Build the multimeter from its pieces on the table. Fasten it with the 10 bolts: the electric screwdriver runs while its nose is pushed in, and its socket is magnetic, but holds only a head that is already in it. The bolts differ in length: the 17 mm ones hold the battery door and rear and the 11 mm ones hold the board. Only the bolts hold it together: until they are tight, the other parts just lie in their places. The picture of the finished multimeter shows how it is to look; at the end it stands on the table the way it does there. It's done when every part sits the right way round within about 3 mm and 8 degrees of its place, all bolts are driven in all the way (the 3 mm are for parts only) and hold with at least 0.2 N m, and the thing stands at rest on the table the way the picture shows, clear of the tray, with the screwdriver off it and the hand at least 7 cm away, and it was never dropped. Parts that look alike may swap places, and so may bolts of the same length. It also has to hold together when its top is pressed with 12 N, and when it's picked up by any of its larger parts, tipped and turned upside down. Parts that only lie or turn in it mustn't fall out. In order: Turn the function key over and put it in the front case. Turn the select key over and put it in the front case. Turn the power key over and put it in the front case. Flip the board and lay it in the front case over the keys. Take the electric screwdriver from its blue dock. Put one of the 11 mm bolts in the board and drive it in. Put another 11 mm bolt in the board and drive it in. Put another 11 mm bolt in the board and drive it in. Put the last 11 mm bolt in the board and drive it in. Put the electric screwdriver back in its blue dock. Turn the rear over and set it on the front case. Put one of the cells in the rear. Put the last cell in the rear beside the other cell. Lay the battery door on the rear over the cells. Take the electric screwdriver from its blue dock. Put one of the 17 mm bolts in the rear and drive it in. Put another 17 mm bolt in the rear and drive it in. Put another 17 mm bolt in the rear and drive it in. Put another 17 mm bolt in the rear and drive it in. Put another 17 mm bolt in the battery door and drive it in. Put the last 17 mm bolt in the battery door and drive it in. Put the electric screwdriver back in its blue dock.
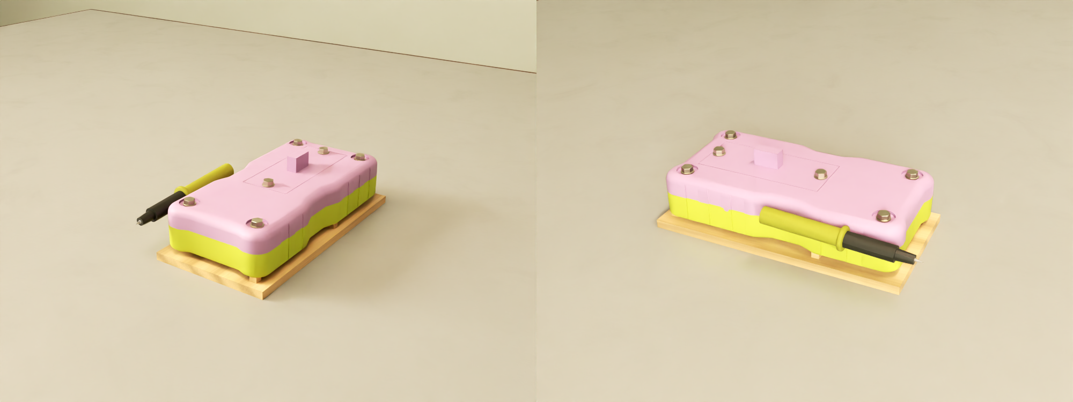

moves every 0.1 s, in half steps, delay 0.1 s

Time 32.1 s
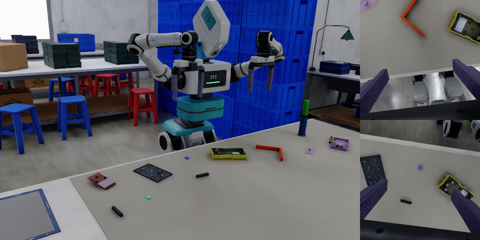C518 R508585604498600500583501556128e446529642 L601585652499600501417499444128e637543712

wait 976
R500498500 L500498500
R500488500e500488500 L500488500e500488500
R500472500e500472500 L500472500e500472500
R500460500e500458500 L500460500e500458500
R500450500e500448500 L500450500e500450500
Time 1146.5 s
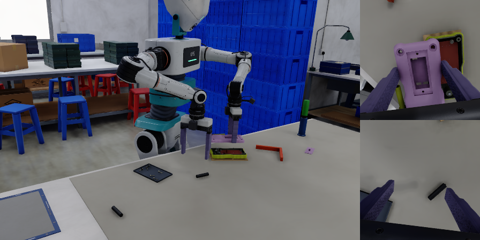C518 R519640568499600502590502456102e453545544 L566643624499600499506499400083e588551693

L502504476
L502508459
L502510448
L502514448499500498500
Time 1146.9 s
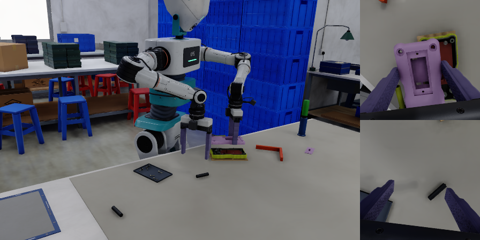C518 R519640568499600501590502456102e453545544 L566644619499600500506500400083e585552688

L502516454
L501514470
L501512487
L500508496499500498500
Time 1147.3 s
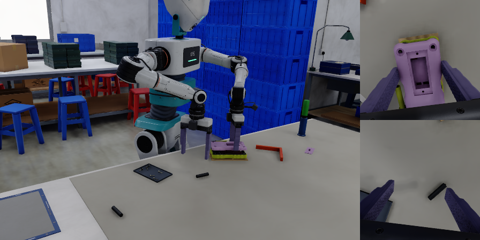C518 R519640568499600501590502456102e453545544 L566647610499600500506500400083e579556680

hold
hold
hold
hold
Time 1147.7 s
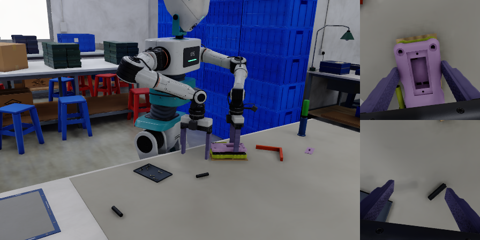C518 R519640568499600502590502456102e453545544 L566649609500600500506500400083e578557680

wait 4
L500502500
L500506500
L500508500
L500508500
L500508500
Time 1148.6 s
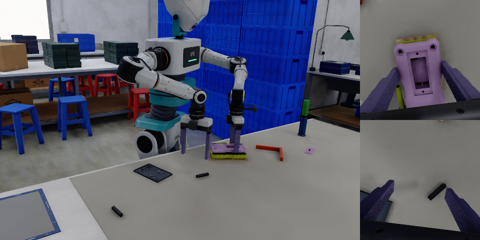C518 R519640568499600502590502456102e453545544 L566650609500600500506500400083e578557680

L500508500
L502508499
L502506499
L502506499
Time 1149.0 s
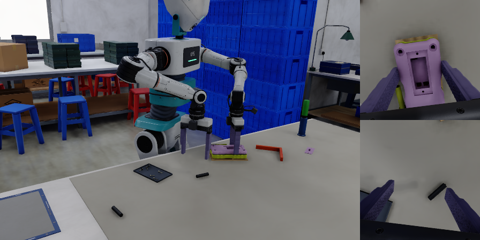C518 R519640568499600502590502456102e453545544 L567651609500600500506500400083e577558679

L502506499
L500504500
L500504500
L500504500
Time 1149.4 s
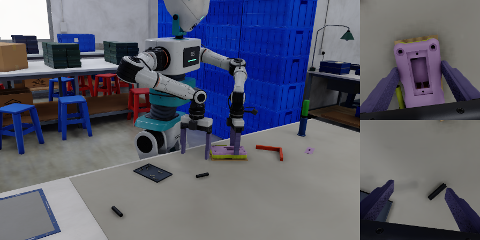C518 R519640568499600502590502456102e453545544 L567653609500600500506500400083e577559679

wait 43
L500502500499500498519
hold
hold
hold
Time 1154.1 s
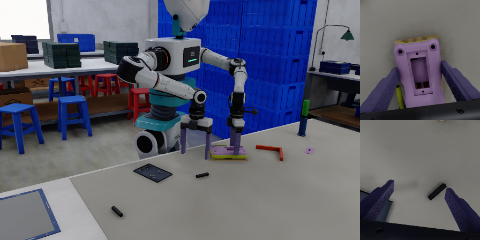C518 R519640568499600502590502456102e453545544 L567653609499600499506499400084e577559679

L500502500
hold
L500496500
L502490499
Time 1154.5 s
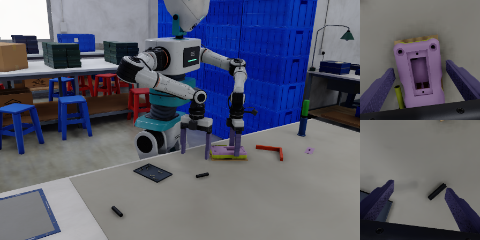C518 R519640568499600502590502456102e453545544 L567653609500600499506499400102e577559679

L502478499
L500466500
L500462500
L501468502
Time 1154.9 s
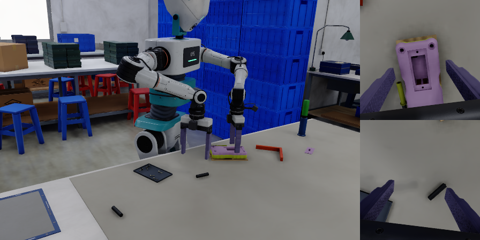C518 R519640568499600502590502456102e453545544 L567647609500600499506499400102e578556680

L501480502
L500490500
hold
hold
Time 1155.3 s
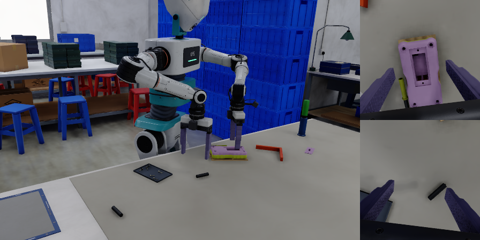C518 R519640568499600502590502456102e453545544 L567643609500600499506499400102e579554681

hold
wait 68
R503502497496504501460 L505500509
R509508490489512506460 L518500525
R515516482483524513460 L533500548
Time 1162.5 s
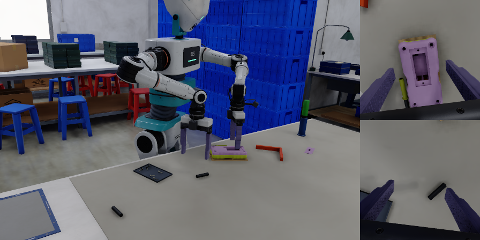C518 R520641568498600500589502455102e453545544 L567643610500600499506499400102e580554681

R521522475475534518500 L548498572
R524526472470540524460 L557496585501498502500
R523526470469544526467 L559496589
R521526471472544528500 L558496587501500502500
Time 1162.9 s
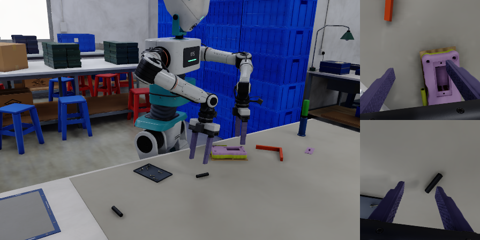C518 R524646562483597486575504434062e474545543 L577643624500600499507499400102e589551695

R522524473475542531500 L555496586
R519520478479538529500 L556496588
R516516486485530523500 L558496587
R509510490490518514500 L551498579e509486571
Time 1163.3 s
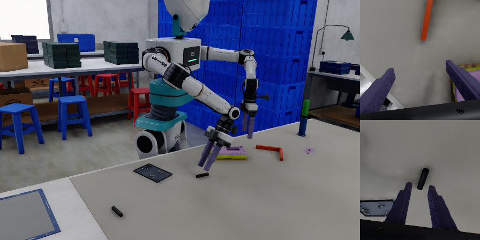C518 R528651556455587478549504413031e498551550 L590642643500600498506498400102e595549715

R504504494496508506500e521506511 L538498561
L525498538
L513498519503500501500
hold
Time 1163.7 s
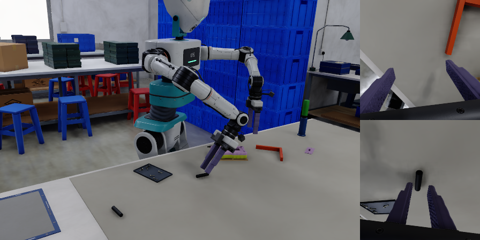C518 R530653555447582479541503409031e505554553 L599641656499600498506498400102e597546727

hold
hold
hold
hold
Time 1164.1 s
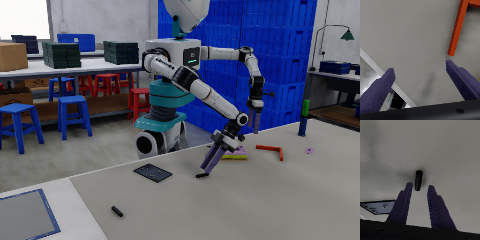C518 R530653555448583479541503409031e504554553 L599641657499600499506500400102e597546728

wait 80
R500502500501500497500
R495502498505500490500
R490502495509498479500
R483504494515498467500
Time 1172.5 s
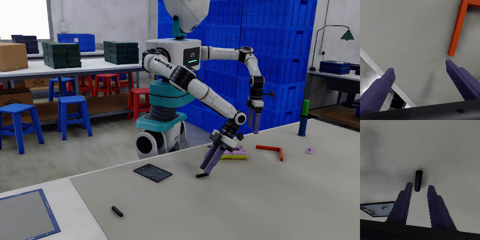C518 R529653554452586481542503409031e502553552 L599641657499600499506500400102e597546728

R478506493521498458500
R479504495522498456500
R480502497522498456500
R483504496520498463500
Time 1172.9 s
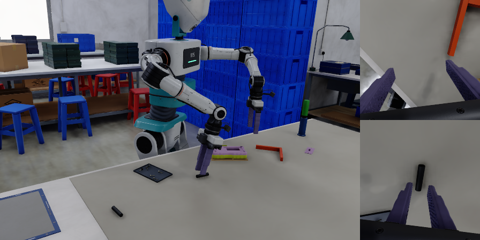C518 R524653553482598494544502410031e477549544 L599641657499600499506499400102e597546728

R487508494515498471500
R494516496507500485500
R498520501502500495500
R500520500
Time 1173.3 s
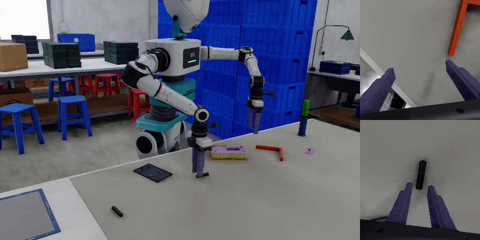C518 R522655552500600502546502411031e457549543 L599641657499600499506499400102e597546728

R500514500
hold
R498502501
hold
hold
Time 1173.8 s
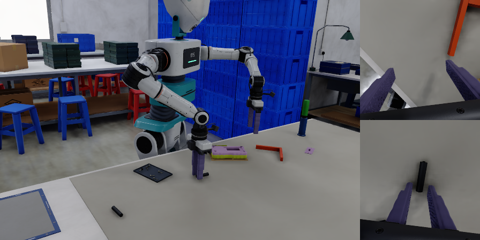C518 R522658552500600502546502411031e458550543 L599641657499600499506500400102e597546727

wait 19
R500500500500500500497
hold
hold
hold
hold
R500500500500500500497
hold
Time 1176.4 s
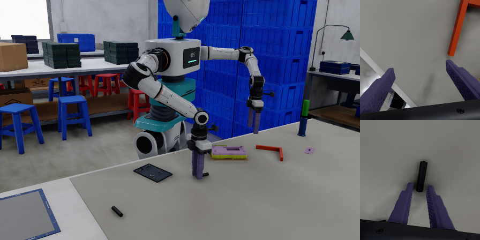C518 R522658552500600502546502411028e458550543 L599641657499600499506500400102e597546727

R500500500500500500497
hold
R500500500500500500497
hold
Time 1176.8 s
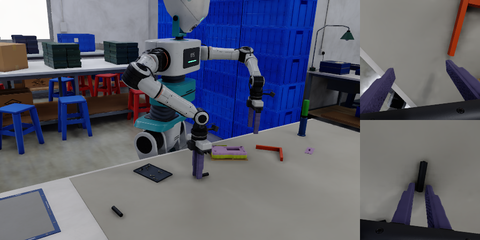C518 R522658552500600502546502411022e458550543 L599641657499600499506500400102e597546727

R500500500500500500497
hold
R500500500500500500497
hold
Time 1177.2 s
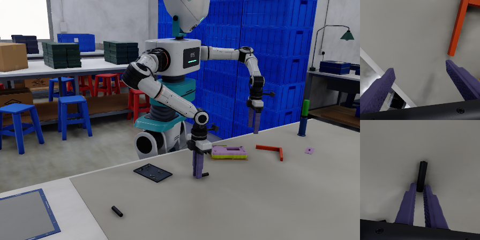C518 R522658552500600502546502411016e458550543 L599641657499600499506500400102e597546727

R500500500500500500497
hold
hold
R500500500500500500497
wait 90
R500496500
R500484500
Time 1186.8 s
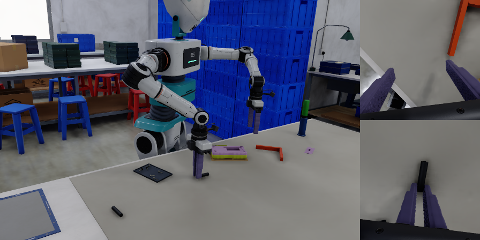C518 R522658552500600502546502411013e458550543 L599641657499600499506500400102e597546727

R504472505500494500500
R516466520499476503500e515486499
R531464538498454505500
R544468556494432507500
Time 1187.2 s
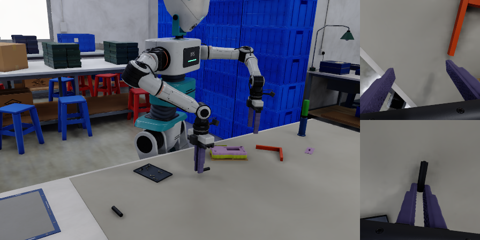C518 R524651555499600501557502418013e458549543 L599641657499600499506499400102e597546727

R553472568492418507500e581490500
R556474571491414505500 Le500506504
R558474570491412503500
R558474570491412503500e587484517
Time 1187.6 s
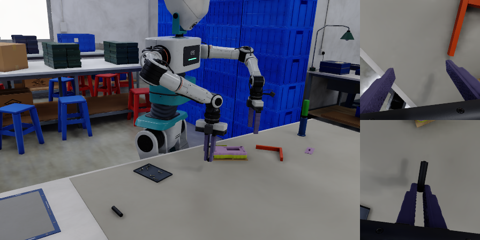C518 R536646571496600493594502466013e475546543 L599642657499600500506500400102e597546727

R560476569492412501500
R562480569493412498500
R561486567492412496500e570486527
R562492562492412495500
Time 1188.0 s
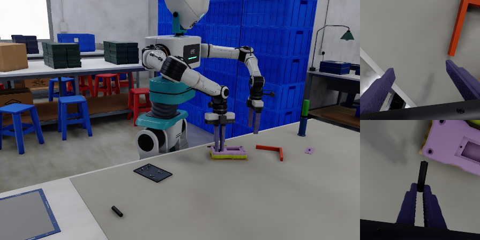C518 R549641587503599486594502533013e493544548 L599642657499600500506500400102e596546727

R560498559491412493500
R560502559495412491500
R560502559495412491500
R559502561497412491500
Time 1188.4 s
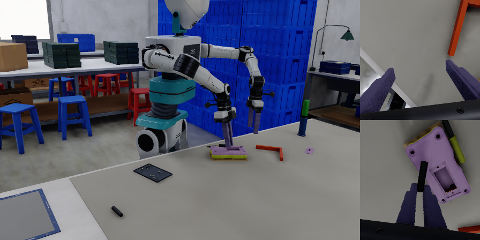C518 R561641600518597487553502585013e505542554 L599641657499600500506500400102e596546727

R556502560498418490500
R543500548499434492500
R528500534500454494500
R514500516501478497500
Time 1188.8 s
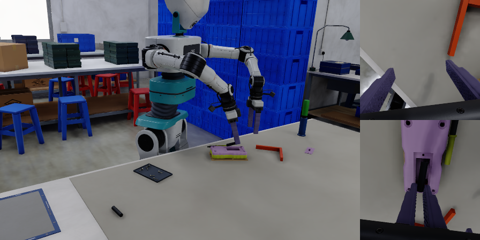C518 R571641611528596498500502600013e512541558 L599641657499600500506500400102e597546727

hold
hold
hold
hold
hold
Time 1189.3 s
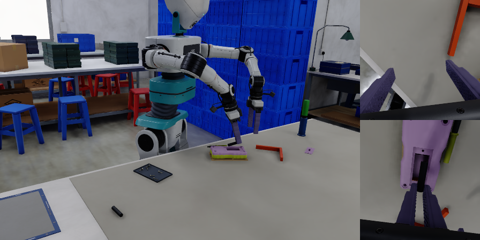C518 R572641612529596500494502600013e512541558 L599641657499600499506500400102e596546727

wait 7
R500494500 L500496500
hold
hold
hold
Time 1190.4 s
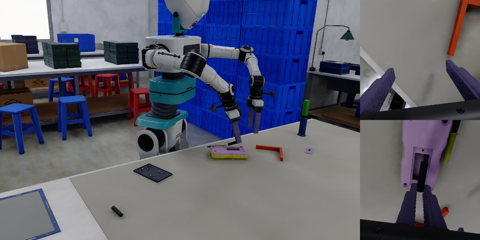C518 R572640612529596500494502600013e512541558 L599641657499600499506500400102e597545727

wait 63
R500502500499500498500
R501508502499498496500
R499514503500498494500
R499520503502500493500
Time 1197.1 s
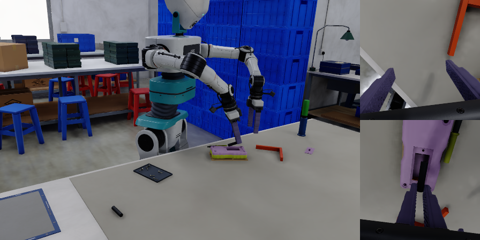C518 R572642612531595500493502600013e512541558 L599641657499600499506500400102e597545727

R499522503500500494500
R500520500
R498516501
R497512499
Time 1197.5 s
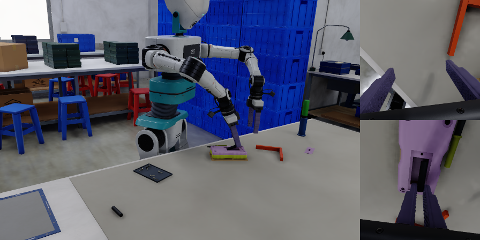C518 R572646612534594500494503600013e512545558 L599641657499600499506500400102e597545727

R496508500
hold
R498502501
hold
hold
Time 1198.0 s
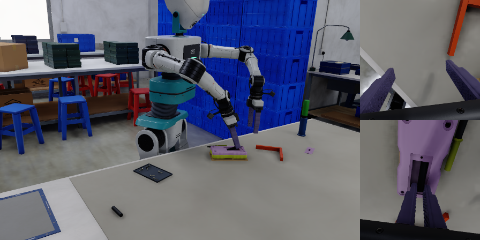C518 R571648612534594500494503600013e511547558 L599641657499600499506500400102e597545727

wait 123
R500502500
R500502500502500499500
R500504500
hold
R500504500
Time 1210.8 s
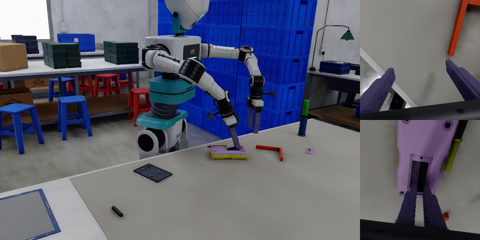C518 R571648612535594501494502600013e511547557 L599641657499600499506500400102e597545727

hold
hold
R500502500
hold
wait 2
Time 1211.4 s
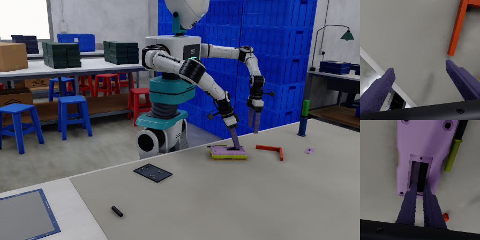C518 R571648612534594500494502600013e511547558 L599641657499600499506500400102e597545727

hold
R500502500500500500507
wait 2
R501500502
hold
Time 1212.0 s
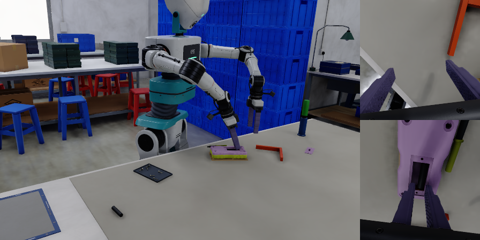C518 R571648612534594500494502600020e511547558 L599641657499600499506500400102e597545727

R501494502
R501484502500500500538
R502472499
R499462498
R499464498
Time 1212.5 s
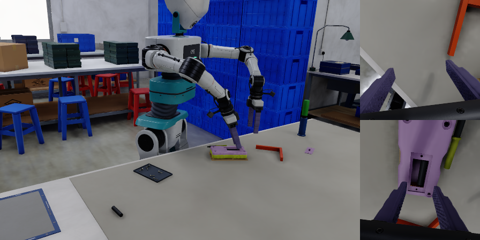C518 R571645613534594500494502600058e511545557 L599641657499600499506500400102e597545727

R500474500
R502486499
R500496500
hold
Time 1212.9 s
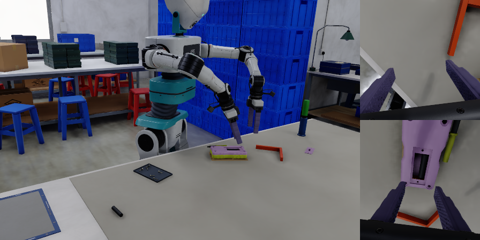C518 R571639612534594500494502600058e510541556 L599641657499600499506500400102e597545727

hold
hold
R500500500
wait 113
R500500500500500500497
R491500488503510501500
R477502472504526500500
R458506451505548502500
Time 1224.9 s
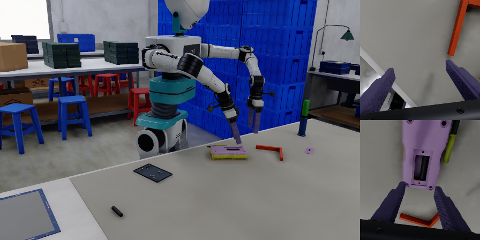C518 R570639611534594500499501600057e509541556 L599641657499600499506500400102e597545727

R443508432507566502497
R434508420509576501500e432512468
R431508417508578499497
R431510419508578499500
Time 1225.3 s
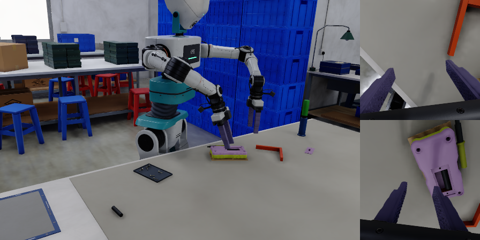C518 R558640596530595489548495588049e497545549 L599641657499600499506500400102e597545727

R431510419509580497497
R430510420507580495500
R430512420507578495497
R430512420507578495500
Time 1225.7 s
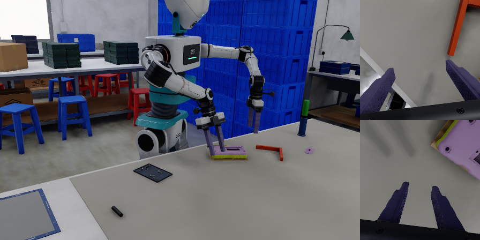C518 R543642579523595478589488544043e479548544 L599641657499600499506499400102e597545727

R430508421504578494497e430498496
R430508421504578492500
R430508420501578491497
R428508420501578491500
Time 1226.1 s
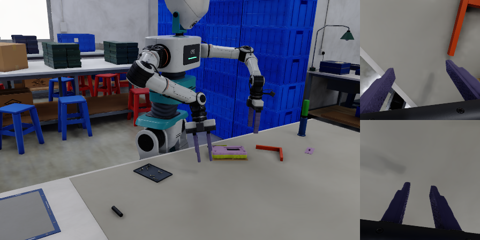C518 R528644561513595471597482486037e462548543 L599641657499600499506499400102e597545727

R428508422499578492497
R431508423497578493500
R429508424497578491496
R427506425495578491500
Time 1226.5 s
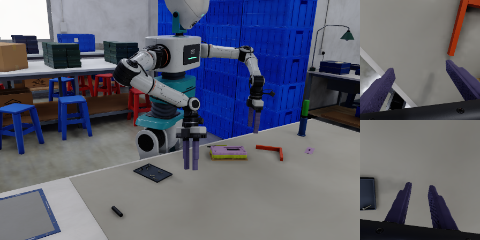C518 R513646543500594466571476434030e449548545 L599641657499600499506500400102e597545727

R425506425493578494500
R425506425493578494500
R425506425492576495500
R427508425490576497500
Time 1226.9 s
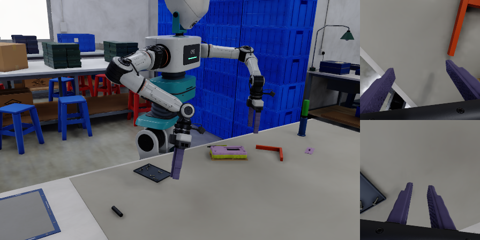C518 R496647525485593466519470407030e442546547 L599641657499600499506500400102e597545727

R427508425490578497500
R426508427491576499500
R424508428492576501500
R427508429490576502500e527502492
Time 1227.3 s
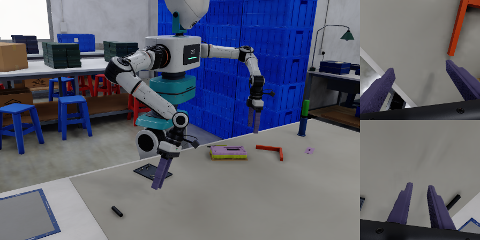C518 R479649508468591475464464414030e441546547 L599641657499600499506500400102e597545727

R427508431489576504500
R437504434491572503500
R441506445493564505500
R447504449493558505500
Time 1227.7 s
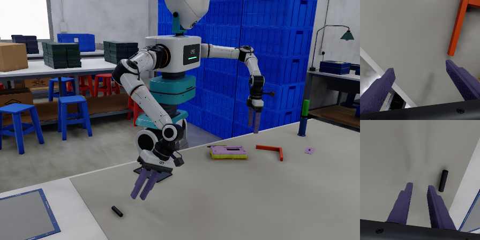C518 R463651494456589492425458449030e449548545 L599641657499600499506500400102e597545727

R454504455493548505500
R463504463495538504500
R479502478497522503500
hold
